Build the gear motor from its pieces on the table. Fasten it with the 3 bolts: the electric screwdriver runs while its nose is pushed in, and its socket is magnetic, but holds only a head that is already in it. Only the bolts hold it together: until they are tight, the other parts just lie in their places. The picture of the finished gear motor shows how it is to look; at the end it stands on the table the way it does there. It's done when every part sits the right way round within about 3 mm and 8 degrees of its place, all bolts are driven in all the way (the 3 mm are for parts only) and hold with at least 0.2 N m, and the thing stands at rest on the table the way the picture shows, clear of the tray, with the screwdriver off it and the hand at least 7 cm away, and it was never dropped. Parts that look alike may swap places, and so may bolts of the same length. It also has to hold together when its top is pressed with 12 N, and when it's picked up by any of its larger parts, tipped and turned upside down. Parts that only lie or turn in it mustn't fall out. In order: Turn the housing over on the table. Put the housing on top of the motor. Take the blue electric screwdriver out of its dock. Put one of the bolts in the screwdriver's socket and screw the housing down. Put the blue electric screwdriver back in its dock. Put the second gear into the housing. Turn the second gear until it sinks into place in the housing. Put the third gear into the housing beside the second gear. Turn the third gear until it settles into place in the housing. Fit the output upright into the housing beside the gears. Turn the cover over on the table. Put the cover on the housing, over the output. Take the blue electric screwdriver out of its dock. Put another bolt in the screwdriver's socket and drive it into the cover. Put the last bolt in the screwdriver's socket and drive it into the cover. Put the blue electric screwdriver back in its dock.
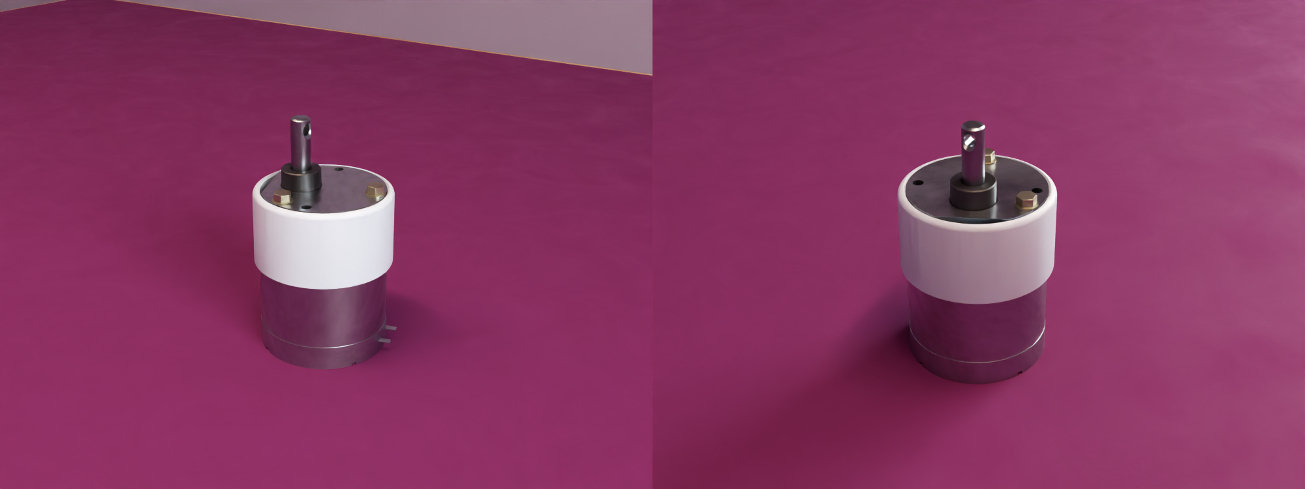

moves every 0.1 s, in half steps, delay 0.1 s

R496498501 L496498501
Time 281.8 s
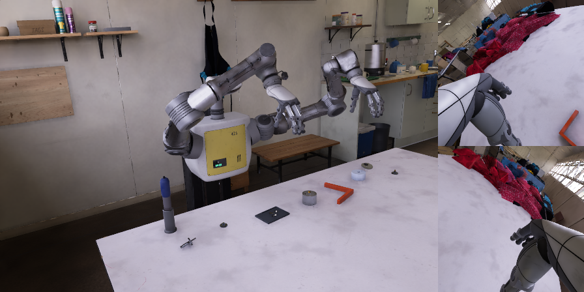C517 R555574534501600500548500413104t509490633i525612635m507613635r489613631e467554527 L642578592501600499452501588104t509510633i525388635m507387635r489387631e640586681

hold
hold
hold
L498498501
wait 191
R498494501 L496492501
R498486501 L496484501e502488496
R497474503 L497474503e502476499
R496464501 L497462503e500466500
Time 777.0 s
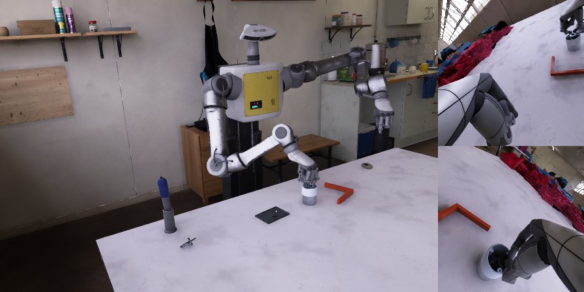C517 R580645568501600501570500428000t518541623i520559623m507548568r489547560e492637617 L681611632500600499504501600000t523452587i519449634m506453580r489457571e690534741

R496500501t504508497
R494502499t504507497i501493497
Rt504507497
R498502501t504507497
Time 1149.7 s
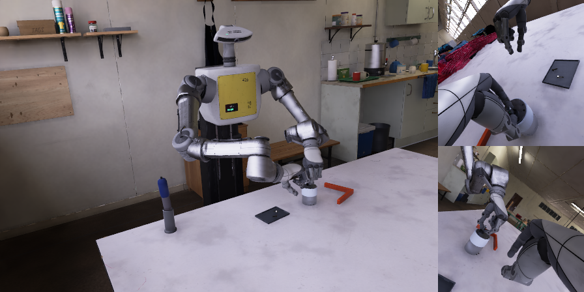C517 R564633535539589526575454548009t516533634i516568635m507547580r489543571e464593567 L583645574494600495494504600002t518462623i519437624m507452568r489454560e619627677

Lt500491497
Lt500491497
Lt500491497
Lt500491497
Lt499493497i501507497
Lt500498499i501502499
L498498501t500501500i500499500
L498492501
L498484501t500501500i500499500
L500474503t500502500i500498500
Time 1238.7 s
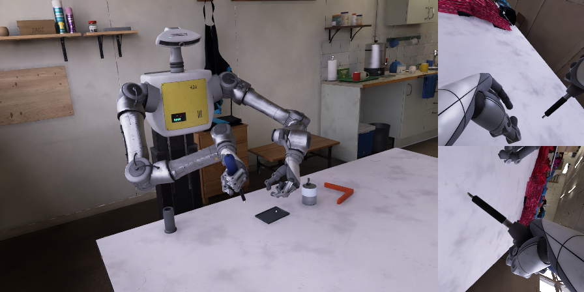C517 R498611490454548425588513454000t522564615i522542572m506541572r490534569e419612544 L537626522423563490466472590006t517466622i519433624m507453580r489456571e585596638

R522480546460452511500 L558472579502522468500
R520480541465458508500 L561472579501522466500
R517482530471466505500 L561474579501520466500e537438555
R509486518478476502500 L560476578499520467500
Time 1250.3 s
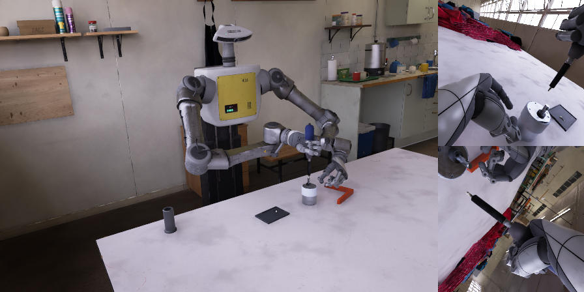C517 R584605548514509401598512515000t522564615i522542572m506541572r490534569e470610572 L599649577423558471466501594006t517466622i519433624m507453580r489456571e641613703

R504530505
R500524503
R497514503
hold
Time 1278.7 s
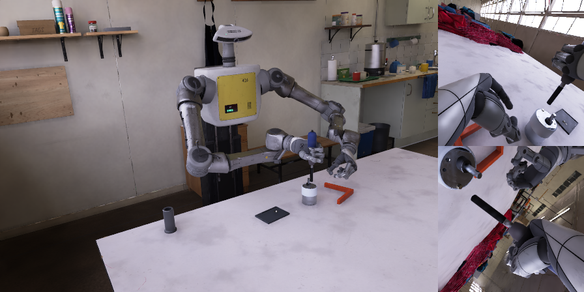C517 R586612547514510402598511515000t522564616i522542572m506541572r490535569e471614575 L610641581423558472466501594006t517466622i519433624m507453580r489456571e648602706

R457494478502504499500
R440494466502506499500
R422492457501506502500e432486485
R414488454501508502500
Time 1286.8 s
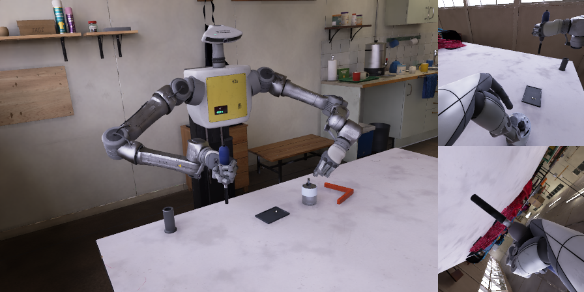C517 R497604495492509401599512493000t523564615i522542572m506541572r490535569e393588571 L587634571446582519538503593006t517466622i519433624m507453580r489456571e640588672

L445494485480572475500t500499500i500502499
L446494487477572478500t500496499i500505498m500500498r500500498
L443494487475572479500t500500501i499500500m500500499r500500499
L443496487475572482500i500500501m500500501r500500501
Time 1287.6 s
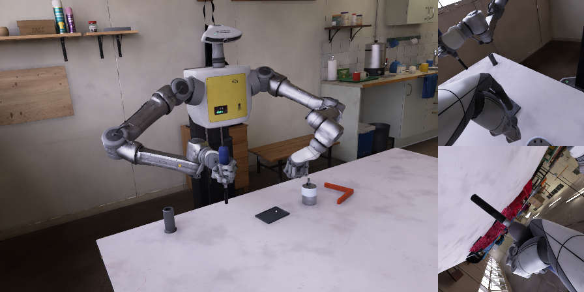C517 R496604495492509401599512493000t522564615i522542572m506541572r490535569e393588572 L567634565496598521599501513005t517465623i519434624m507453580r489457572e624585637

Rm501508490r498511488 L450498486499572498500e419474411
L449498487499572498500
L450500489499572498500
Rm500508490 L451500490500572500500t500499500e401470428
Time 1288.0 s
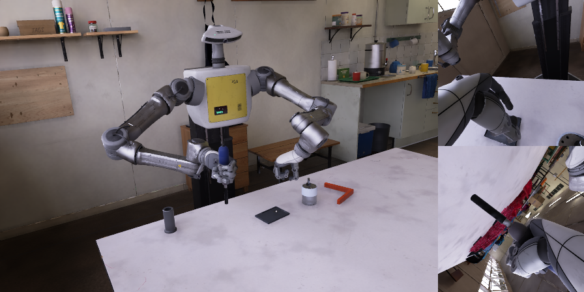C517 R496604495492509401599512493000t523564615i522542572m506541572r490534569e393588572 L557634561507598519592501462005t517465623i519434624m507453580r489457571e609581620

Rr499512489 L454500491502570499500e402452432
L458504493499570498500e404440438
Ri500505490 L465514495499570498500e406442447
L475524497499570498500e409452457
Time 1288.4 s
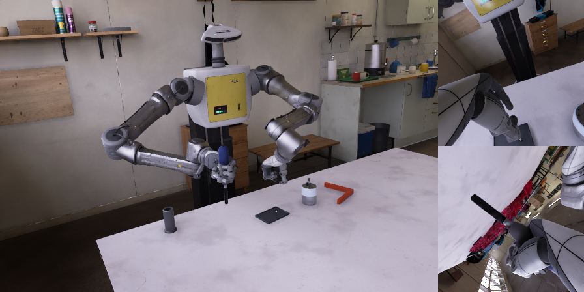C517 R496604495492509401599512493000t523564615i522542572m506541572r490534569e393588572 L549635558515598513562501421004t517464623i519434624m507453580r489457571e590572607

L484534500499570498500e417478470
L487538500500570500500e424490479
L490544503500572500500e433502487
Rm499508490 L491546505499572498500
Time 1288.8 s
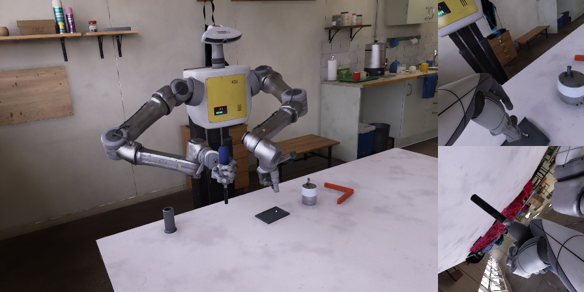C517 R496605496492509401599512493000t523564615i522542572m506541572r490534569e393588571 L545643557520598505516502401004t517464623i519434624m507453580r489457571e574565600

L491544505497572500500
L491548508498572501500e473520501
L493542503500568500500
L491538502499560498500
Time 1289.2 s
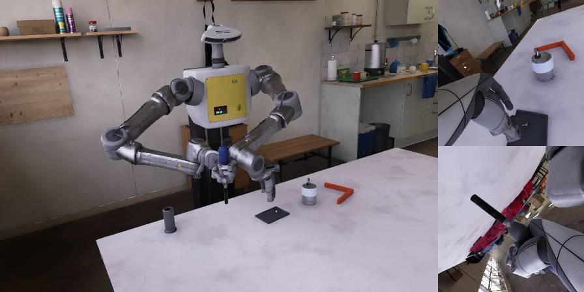C517 R496604495492509401599512493000t523564615i522542572m506541572r490534569e393588571 L543653556519598494465502406004t517464623i519434624m507453580r489457571e567568600

Rm500508490 L494528502497544500500
Ri501505490 L498518504498528501500
L501510504498514501500
hold
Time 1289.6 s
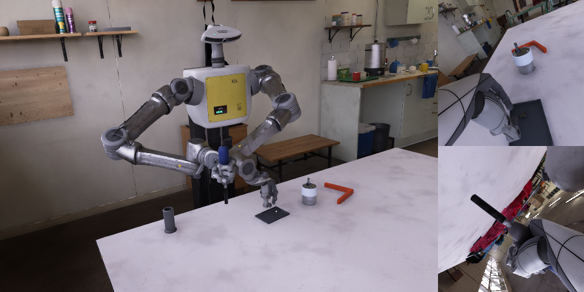C517 R496604495492509401599512493000t523564615i522542572m506541572r490534569e393588572 L542658555517598489440502420004t517464623i519434624m507453580r489457571e566570600

hold
L500498503500500500500
hold
L501498504
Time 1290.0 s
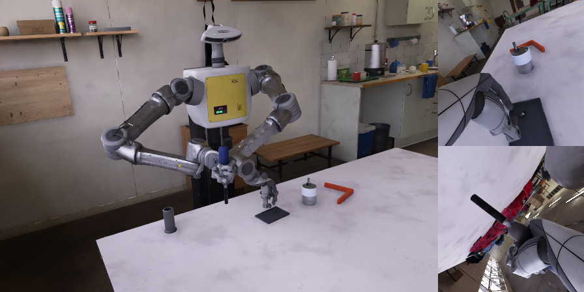C517 R496604495492509401599512493000t523564615i522542572m506541572r490534569e393588572 L542659555517598489439501421004t517464623i519434624m507453580r489457571e566570600

hold
hold
L501498502
Le498516504
Rr499512490 L501500502
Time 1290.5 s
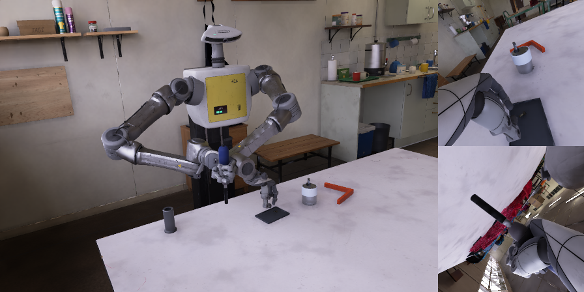C517 R496604495492509401599512493000t523564615i522542572m506541572r490534569e393588572 L542659555517598489439501421004t517464623i519434624m507453580r489457571e566570600

hold
hold
hold
Rm500508490
hold
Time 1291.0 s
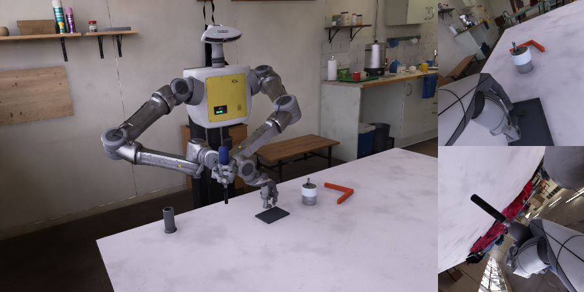C517 R496604495492509401599512493000t522564615i522542572m506541572r490535569e393588572 L542659555517598489439501421004t517464623i519434624m507453580r489457571e566572601

hold
Rr498512489
hold
hold
Ri500505489
hold
hold
hold
hold
hold
hold
hold
hold
hold
Rr499512488
hold
hold
hold
Ri500505490
hold
hold
hold
Rr499512489
hold
hold
hold
Ri501505490
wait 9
Rr498512489
hold
hold
hold
hold
hold
Ri500505490
hold
Rr499512489
hold
hold
hold
L504500502
L507506499
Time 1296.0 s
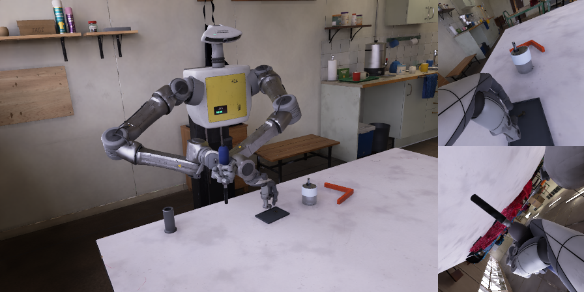C517 R496604495492509401599512493000t523564615i522542572m506541572r490535569e393588572 L542659555517598489439501421004t517464623i519434624m507453580r489457571e566572601

L513512497497498500500
L516514497
L513514497
L506512501
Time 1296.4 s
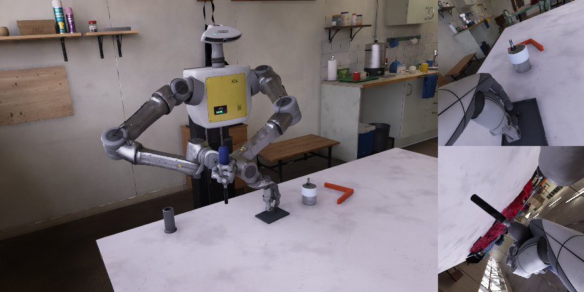C517 R496604495492509401599512493000t523564615i522542572m506541572r490535569e393588572 L545662554517598488440501420004t517464623i519434624m507453580r489457571e567574601

L501510502
L500510503e491522505
L500508503500498500500
L501506504e495524507
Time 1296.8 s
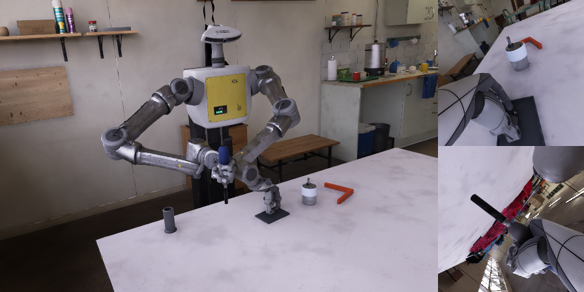C517 R496604495492509401599512493000t523564615i522542572m506541572r490535569e393588571 L545665554517598488440501420003t517464623i519435624m507453580r489457571e566576602

Li500501500
hold
Lt501497500i500503500
Lt500497499i500502499
Lt500494498i500505498m500500497r500500497
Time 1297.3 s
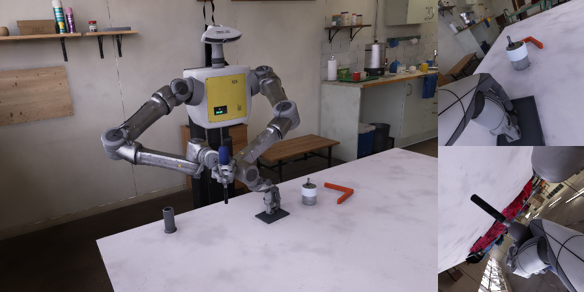C517 R496604496492509401599512493000t523564615i522542572m506541572r490535569e393588571 L545665554517598488440501420002t517463622i519436623m507453580r489457571e566579602

Lt501492497i501508497
Lt500493498m500500496r500500497
Lt500495499m500500497r500500497
Lm500500497r500500497
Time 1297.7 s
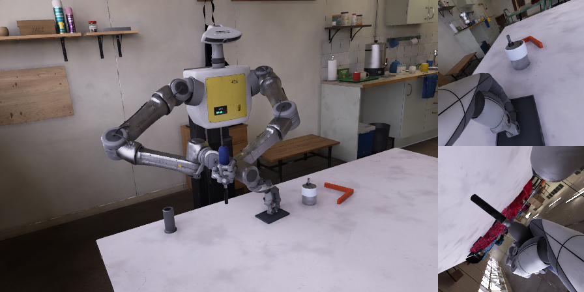C517 R496604495492509401599512493000t523564615i522542572m506541572r490535569e393588571 L545665554517598488440501420000t519457620i520442621m507454577r489456569e566579603

Lt500496499m500500497r500500497
Lt500495499i501505499m500500497r500500497
Lt500495498m500500497r500499497
Lt500494498i501505498m500500497r500499497
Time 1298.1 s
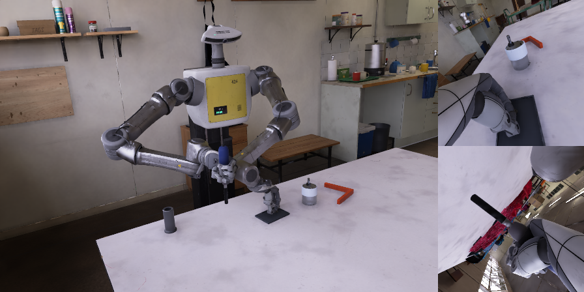C517 R496604495492509401599512493000t523564615i522542572m506541572r490535569e393588571 L545665554517598488440501420000t519456621i520442622m507453573r489456565e566579603

Lt500493498m500500497
Lt500493498i500505498m500499497r500499498
Lt500494498
Lt500494498m500499499r500499499
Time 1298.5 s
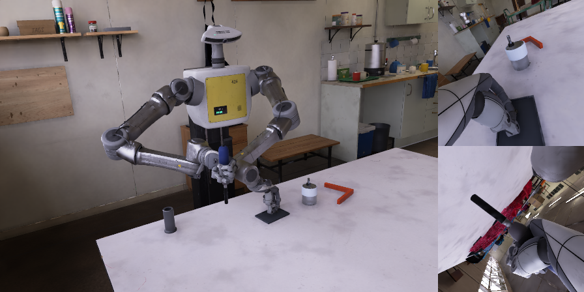C517 R496604495492509401599512493000t523564615i522542572m506541572r490535569e393588571 L545665554517598488440501420000t519456621i520442622m507453569r489455562e566579603

L500498503t500494498i501506497m500499499r500499499
L500496503t500494498
L501494504t500494497
L503492503t500494497
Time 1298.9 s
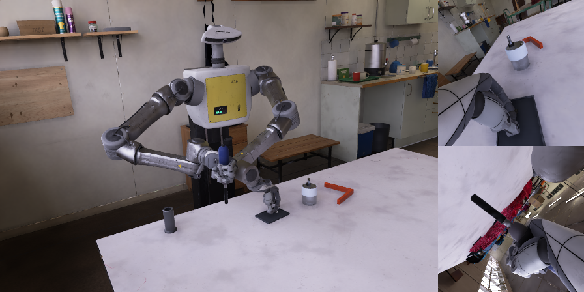C517 R496604495492509401599512493000t523564615i522542572m506541572r490535569e393588571 L545665554517598488440501420000t519456621i520442622m507452568r489454560e566579602

Rr498512490 L503490503t500494497
L501486504t500494498
L500476503t500494498e498474491
L501470502t500494498
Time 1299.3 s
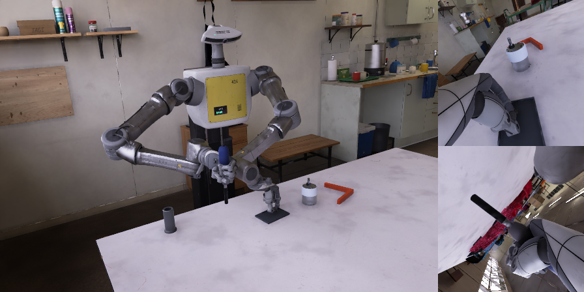C517 R496604495492509401599512493000t523564615i522542572m506541572r490535569e393588571 L545663554517598488440501420000t519456621i520443622m507452568r489454560e567578602

Ri501505489r499512489 L501470502t500494497e499470493
L501478504t500494497
Lt500494497
Lt500494497
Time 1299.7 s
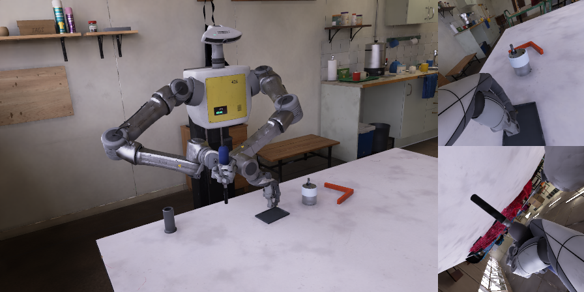C517 R496604495492509401599512493000t523564615i522542572m506541572r490535569e393588571 L545658554517598488440501420000t519456621i520443622m507452568r489454560e568572601

Lt500494497
Lt500494497
Lt500494497
Lt500494497
Lt500494498
Lt500494498
Lt500494498
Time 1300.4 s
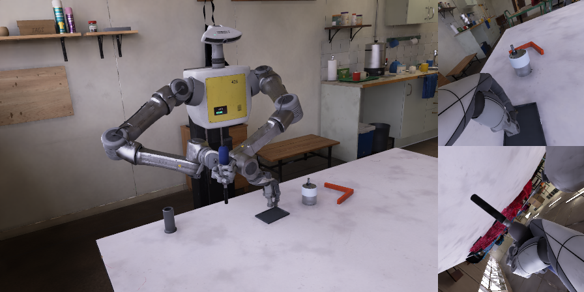C517 R496604495492509401599512493000t523564615i522542572m506541572r490535569e393588571 L545658554517598488440501420000t519456621i520443622m507452568r489454560e568572601

Lt500494497
Lt500494497
Lt500494497
Lt500494497
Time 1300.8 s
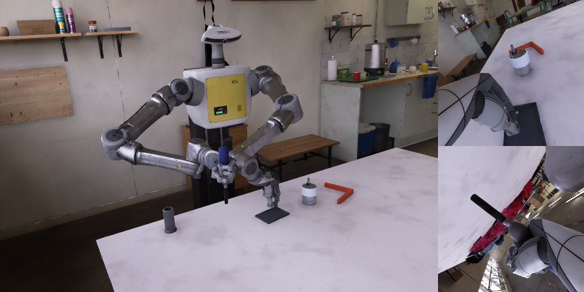C517 R496604495492509401599512493000t523564615i522542572m506541572r490535569e393588571 L545658554517598488440501420000t519456621i520443622m507452568r489454560e568572601

Lt500494497
Ri500505490r499511488 Lt500494497
Lt500494497
Lt500494497
Lt500494497
Lt500494498
Lt500494498
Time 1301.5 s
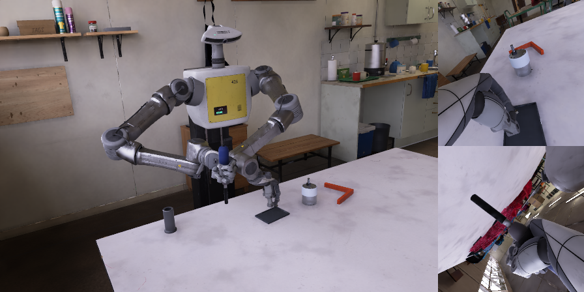C517 R496604495492509401599512493000t523564615i522542572m506541572r490534569e393588571 L545658554517598488440501420000t519456621i520443622m507452568r489454560e568572601

Lt500494498
Lt500494497
Lt500494497
Lt500494497
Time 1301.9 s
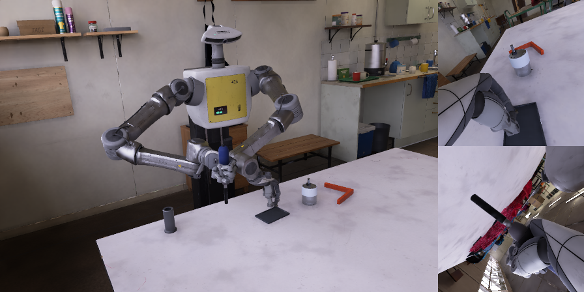C517 R496604495492509401599512493000t523564615i522542572m506541572r490534569e393588571 L545658554517598488440501420000t519456621i520442622m507452568r489454560e568572601

Lt500494497
Lt500494497
Rr498512489 Lt500494497
Lt500494497
Lt500494497
Lt500494498
Lt500494498
Rr499512489 Lt500494498
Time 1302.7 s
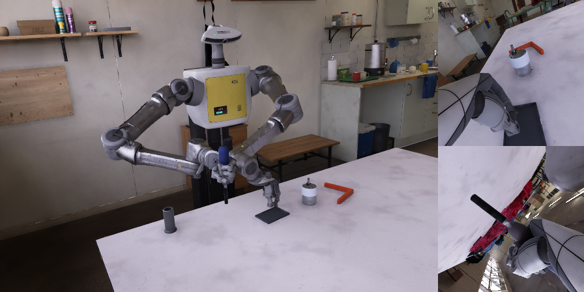C517 R496604495492509401599512493000t523564615i522542572m506541572r490534569e393588571 L545658554517598488440501420000t519456621i520443622m507452568r489454560e568572601

Lt500494497
Lt500494497
Lt500494497
Lt500494497
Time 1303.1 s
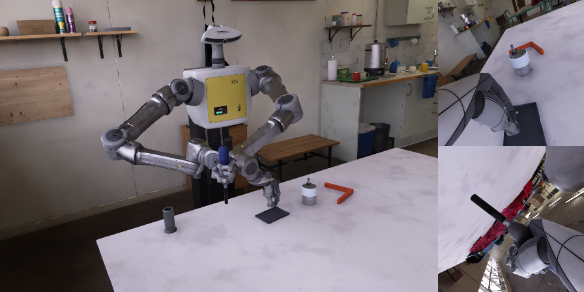C517 R496604495492509401599512493000t523564615i522542572m506541572r490535569e393588571 L545658554517598488440501420000t519456621i520443622m507452568r489454560e568572601

Lt500494497
Lt500494497
Lt500494497
Lt500494497
Lt500494497
Lt500494498i501505498
Lt500494498
Lt500494498
Rr499512490 Lt500494497
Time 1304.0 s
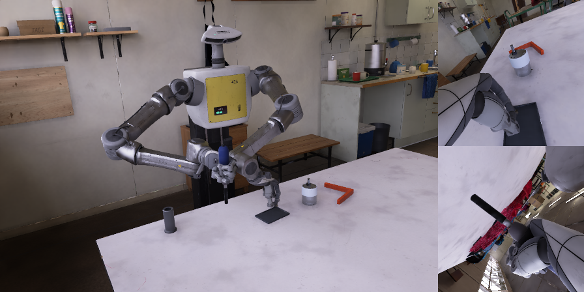C517 R496604495492509401599512493000t523564615i522542572m506541572r490535569e393588571 L545658554517598488440501420000t519456622i520443623m507452568r489454560e568572601

L501496502500494500500t500494497
L502492499500484500500t500494497
L502486496500468500500t500494497
L505480493500454500500t500494497
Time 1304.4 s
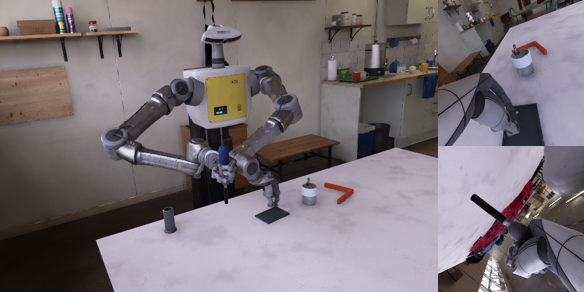C517 R496604495492509401599512493000t523564615i522542572m506541572r490535569e393588571 L545657553518598490447501415000t519455622i520443623m507452568r489454560e567572601

L505476493500440500500t500494497
L505472493500430500500t500494497
L507470492498426501500t500494497e470498498
Rr498512489 L509470492498426501500t500494497
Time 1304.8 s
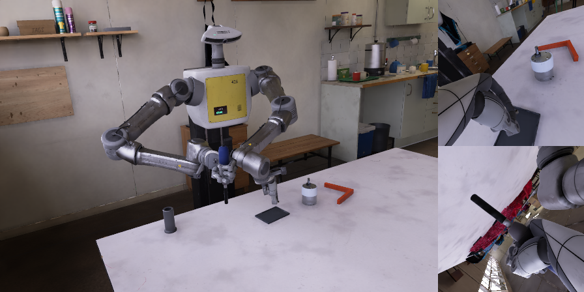C517 R496604495492509401599512493000t523564615i522542572m506541572r490535569e393588571 L546652552521598499489501401000t519456622i520443623m507452568r489454560e563573600

L509470492500426500500t500494497
L508470494500426500500t500494497
L508466491500426500500t500494497
L509466492500426500500t500494497e543480499
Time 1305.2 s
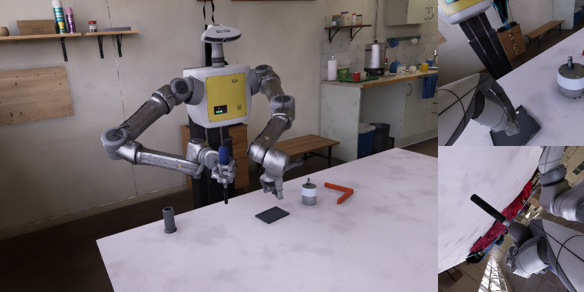C517 R496604495492509401599512493000t523564615i522542572m506541572r490535569e393588572 L548646550519598509542501409000t519456622i520443623m507452568r489454560e562571600

L511466494498424501500t500494497
L512466493498424501500t500494497
L514464492498426501500t500494497
Rr499512488 L511468494498426501500t500494497e593482526
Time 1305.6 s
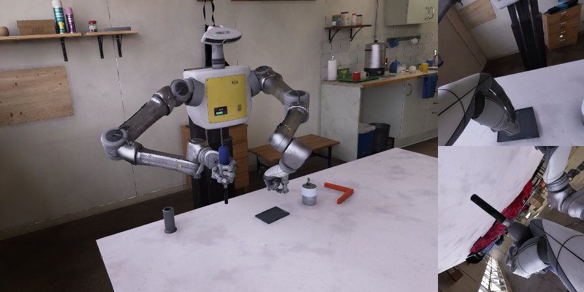C517 R496604495492509401599512493000t523564615i522542572m506541572r490535569e393588571 L549640548512598518582500443000t519456622i520443622m507452568r489454560e577567601

L511468494498424501500t500494497
L509470495498424501500t500494497
L510470497500424503500t500494497e592476544
Rr499512489 L512468496497424503500t500494497
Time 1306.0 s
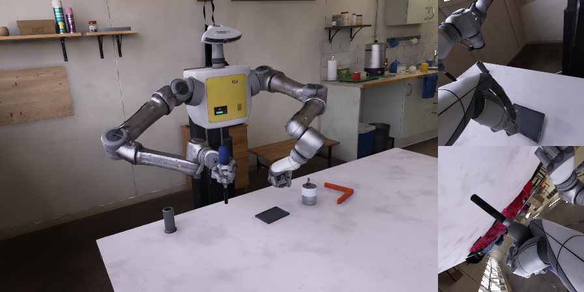C517 R496604495492509401599512493000t523564615i522542572m506541572r490535569e393588571 L550634546502598522600499494000t519456621i520443622m507452568r489454560e597563608

L512468496497426503500t500494497
L510470497497428503500t500494497e565456543
L507472497498432501500t500494497
L506474498498438501500t500494497
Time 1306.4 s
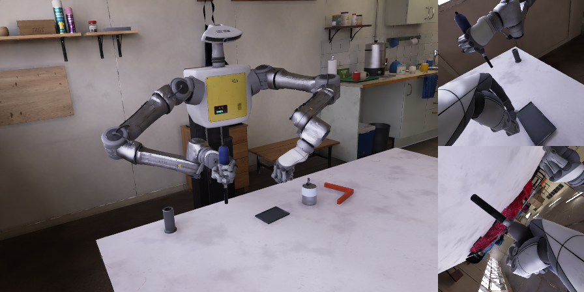C517 R496604495492509401599512493000t523564615i522542572m506541572r490535569e393588572 L551628544490598519589500545000t519455621i520443622m507452568r489454560e613554617

L506480501500444503500t500494497e523440520
Ri501505489 L507478499501450504500t500494497
L507480499501454504500t500494497
L506482501503456503500t500494497e483424498
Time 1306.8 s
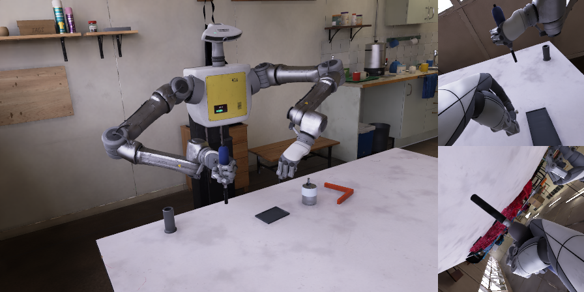C517 R496604495492509401599512493000t523564615i522542572m506541572r490535569e393588572 L552624542482597515565500576000t519455621i520443622m507452568r489454560e618540621

L504482502503462503500t500494497
L503484500504470505500t500494497
L503486500502474506500t500494497e472452491
L504490505504474505500t500494497e512504508
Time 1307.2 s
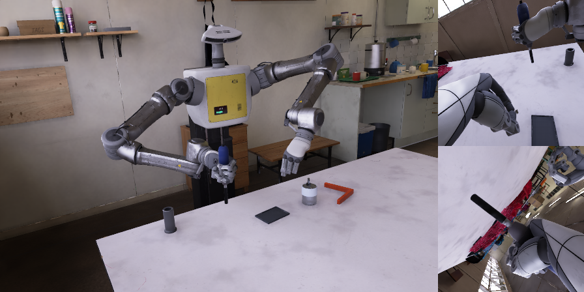C517 R496604495492509401599512493000t523564615i522542572m506541572r490535569e393588572 L552620541476596512544500590000t519455621i520443622m507452568r489454560e614525621

L504488505504470505500t500494497e544546523
L510488502505464506500t500494497
L508484501506456511500t500494497
Rr498512489 L506480498507446512500t500494497
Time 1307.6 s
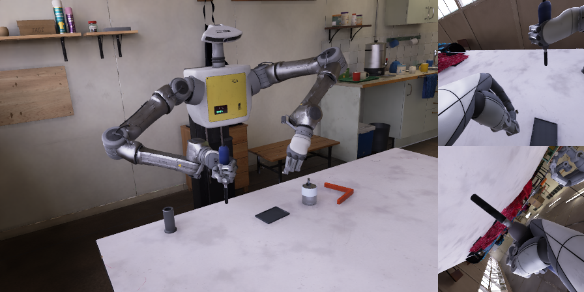C517 R497604496492509401599512493000t523564615i522542572m506541572r490535569e393588572 L553618541470595509522498597000t519455621i520443622m507452568r489454560e620529625

L506474498506436513500t500494497
L509470498505430516500t501492497i501506498
Ri500505490 L509472498504428517500t501492497e514544512
L509472498501428520500t501492497
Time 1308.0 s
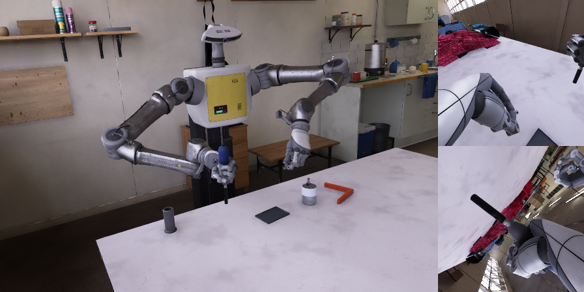C517 R496604495492509401599512493000t523564615i522542572m506541572r490535569e393588572 L554612539458591497477493597000t519455622i520443623m507452568r489454560e627541630

L507472499496426521500t501492496i501506497e501540502
L507472499493426523500t501492496
L504474499492426522500t501492496
L503472500492428522500t501492496e478530476
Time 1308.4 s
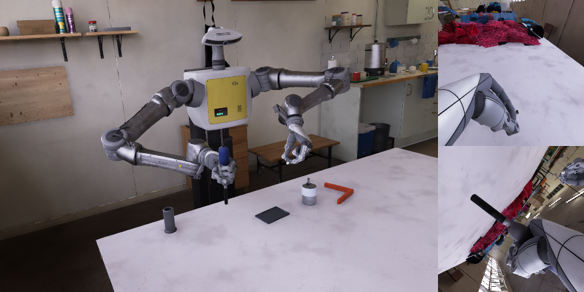C517 R496604495492509401599512493000t523564615i522542572m506541572r490535569e392589571 L556606536453583470433488573000t519455622i520443623m507452568r489454560e628549631

Rr499512489 L500478500492434519500t501492496
L500480500493442516500t501492496e469552474
L498488501496458511500t501492496e471568480
L500492500498472507500t501492496e476562486
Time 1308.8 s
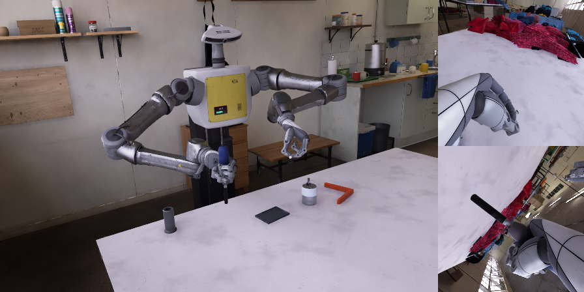C517 R496604495492509401599512493000t523564615i522542572m506541572r490535569e393588572 L557601535461575446410480538000t519455622i520443623m507452568r489454560e624557627

L500498500500486503500t501492496
Lt501492496
L498498504500500500500t501492496
L499500506t501492496
